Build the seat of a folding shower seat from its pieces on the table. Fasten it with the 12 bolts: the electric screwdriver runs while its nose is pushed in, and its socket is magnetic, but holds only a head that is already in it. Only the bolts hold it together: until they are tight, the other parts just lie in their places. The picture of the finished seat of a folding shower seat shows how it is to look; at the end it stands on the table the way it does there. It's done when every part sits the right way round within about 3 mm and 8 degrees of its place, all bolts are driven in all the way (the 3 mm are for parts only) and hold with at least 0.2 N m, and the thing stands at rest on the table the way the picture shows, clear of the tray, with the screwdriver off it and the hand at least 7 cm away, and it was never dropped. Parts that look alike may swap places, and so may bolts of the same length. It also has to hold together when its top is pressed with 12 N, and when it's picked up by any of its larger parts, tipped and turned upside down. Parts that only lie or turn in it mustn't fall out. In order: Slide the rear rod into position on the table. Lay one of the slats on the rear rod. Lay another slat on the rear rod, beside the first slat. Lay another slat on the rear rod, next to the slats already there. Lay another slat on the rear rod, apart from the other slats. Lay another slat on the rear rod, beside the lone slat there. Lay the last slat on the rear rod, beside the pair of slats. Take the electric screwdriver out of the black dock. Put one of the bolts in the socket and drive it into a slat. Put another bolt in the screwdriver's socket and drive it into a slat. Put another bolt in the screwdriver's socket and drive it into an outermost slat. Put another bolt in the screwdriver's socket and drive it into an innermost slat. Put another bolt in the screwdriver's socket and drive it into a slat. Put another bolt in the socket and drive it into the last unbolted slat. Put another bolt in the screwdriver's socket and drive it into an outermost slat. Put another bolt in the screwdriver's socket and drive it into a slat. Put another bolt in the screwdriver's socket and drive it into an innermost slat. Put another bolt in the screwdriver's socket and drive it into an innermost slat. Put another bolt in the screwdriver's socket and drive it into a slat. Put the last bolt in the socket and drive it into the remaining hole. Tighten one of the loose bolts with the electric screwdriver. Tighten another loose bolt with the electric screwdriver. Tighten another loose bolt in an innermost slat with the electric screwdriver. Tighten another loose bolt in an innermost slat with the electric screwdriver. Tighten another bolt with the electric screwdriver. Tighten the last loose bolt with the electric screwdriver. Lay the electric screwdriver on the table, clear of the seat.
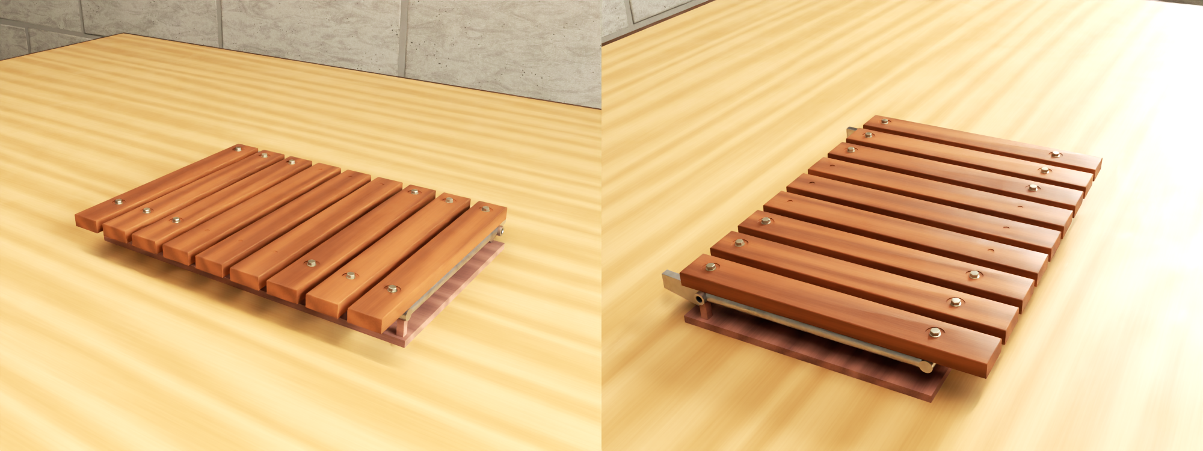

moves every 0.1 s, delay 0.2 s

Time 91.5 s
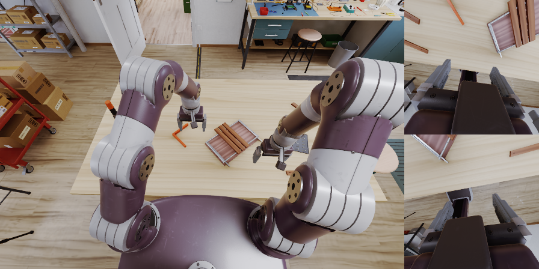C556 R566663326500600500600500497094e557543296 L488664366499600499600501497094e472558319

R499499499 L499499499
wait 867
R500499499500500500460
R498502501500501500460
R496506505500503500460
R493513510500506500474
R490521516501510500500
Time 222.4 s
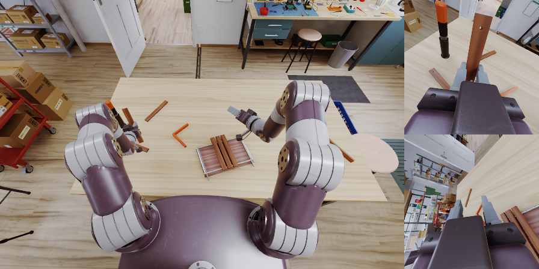C556 R533663391444533576561579510046e562579326 L408691395486540591598493518026e423601328

R475505472482483522500 L555493499506524508500
R478505470481482520500 L554493495507524508500e508505507
R481505468480482518500 L554493491508524508500
R485506466478482516500 L553496488508523508500
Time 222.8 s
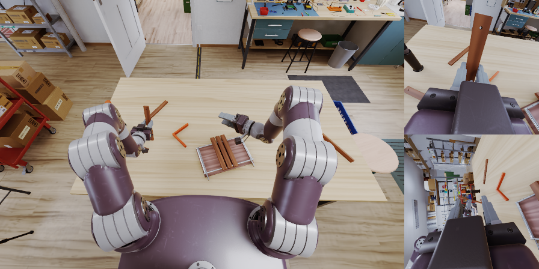C556 R521666380418525552528596499046e564587330 L432688396515532593598506482026e427602330

R489507465477481514500 L551497485509523508500
R493507465476481511500 L549496482510523507500
R497508465475481509500 L548496479510523507500
R501507464475481507500 L547495477510523506500
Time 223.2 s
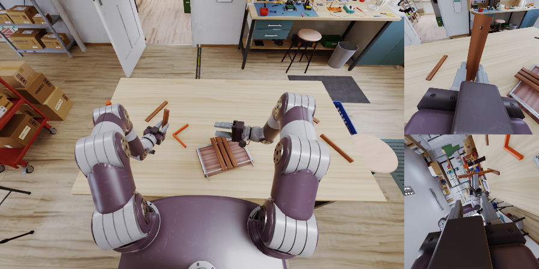C556 R514670366403516520510595471046e566596333 L454687390543524587585522452026e431605331

R504505466476482506500 L546495474511523505500
R505502470479484505500 L544494471512522505500
R505499477484487504500 L543494468513522505500
R504498484489491503500 L542496465513523504500
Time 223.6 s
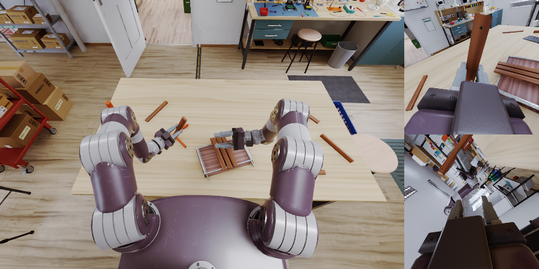C556 R515673352401508489512580441046e567604335 L475685380568516571562538432026e436607332

R503498491494495502500 L539496463514522503500
R501499496 L535495461514522502500
R500499498500499500500 L531494462514521501500
L526493466513518500500
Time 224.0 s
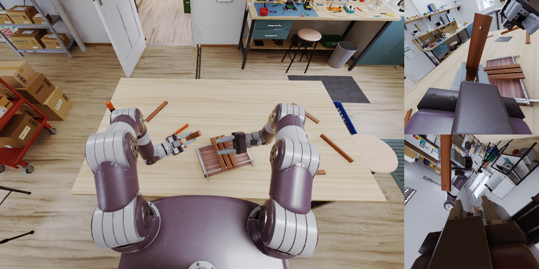C556 R516672346403501478517571432046e567607335 L492683365587509548536556425026e442610332

L520494472510514499500
L513495480507510499500
L507497488504506499500
L502498495
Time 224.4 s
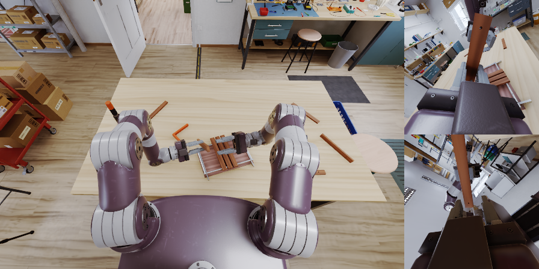C556 R516672346403502477517571432046e567607336 L503680352596502527518568429026e446611332

L500499498501500500500
hold
hold
hold
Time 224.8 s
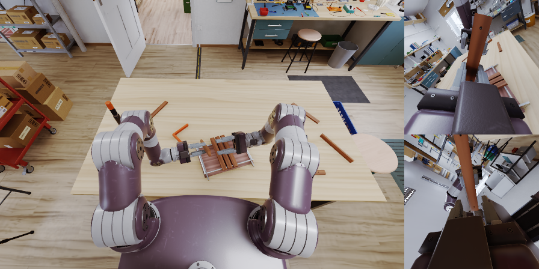C556 R516672346403502477517571432046e567607335 L504680350597501524516570431026e447611332

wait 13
R499500499
R496499498
R491499497499500500500
R485499495
R481498494499499500500
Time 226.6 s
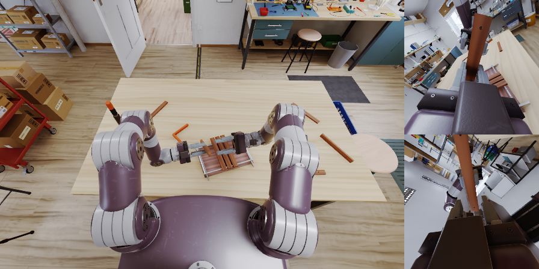C556 R515672346403501477517571432046e566607336 L504680350597501524516570431026e447611332

R482498493
R485499494
R490499495
R495499497
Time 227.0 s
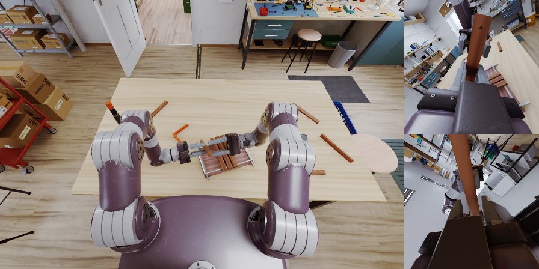C556 R507672344403501476518570431046e561606336 L504680350597501524516570431026e447611332

R498499498
R499499499
hold
hold
hold
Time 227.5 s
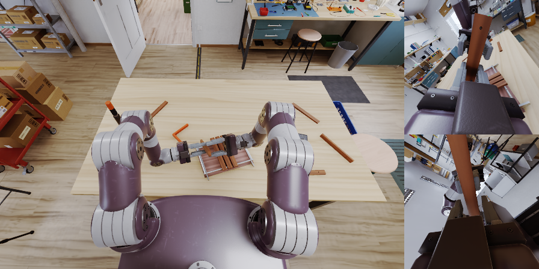C556 R505672343403501476518570431046e559606337 L504680350597501524516570431026e447611332

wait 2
R500499499500500501495
hold
R500500499500500500495
hold
R500499499500500500495
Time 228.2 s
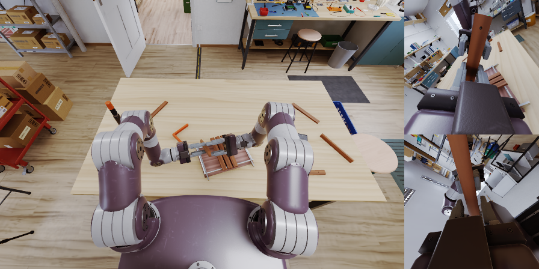C556 R505672343403500476517570431036e559606337 L504680350597501524516570431026e447611332

hold
R500499499500500500495
hold
R500499499501500500495
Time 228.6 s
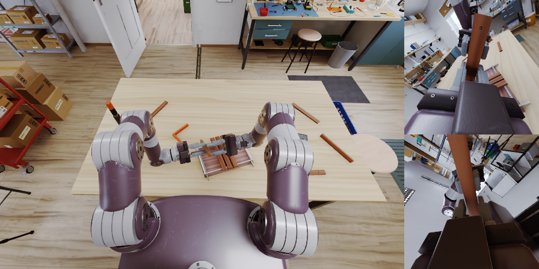C556 R505672343403500476517570431026e559606337 L504680350597501524517570431026e447611332

hold
R500499499500500500495
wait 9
L500499499500501500518
hold
hold
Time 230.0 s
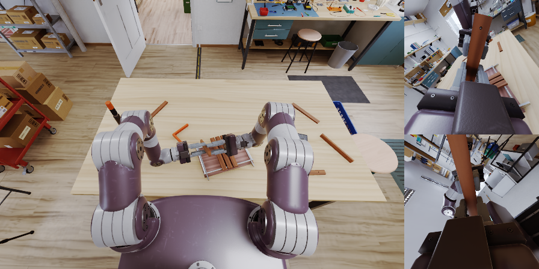C556 R505672343403500476517570431026e559606337 L504680350597501524516570431026e447611332

hold
hold
L496499498
L490499497500500500506
R501499499 L483499498499498501500
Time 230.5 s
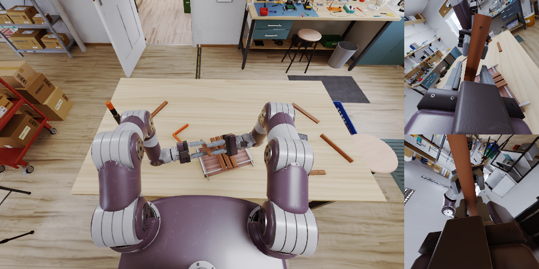C556 R505672343403500476517570431026e559606337 L504680350597501523516570430044e447611332

R503500500 L478498501498496501510
R505502504503502499500 L475497509495492502500
R505504510507504498500 L474495519491487503500
R502507517513507497500 L475491530488481502500
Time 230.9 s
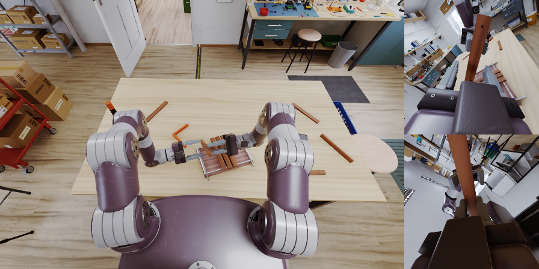C556 R506672343403500476517570431026e559606337 L497679350596502526518569430060e440610331

R497508524518511496500 L476489539486476502500
R491508531523515496500 L474487542485473501500
R486506535526517495500 L471487540486472500500
R485504537527517493500 L466487536486471499500
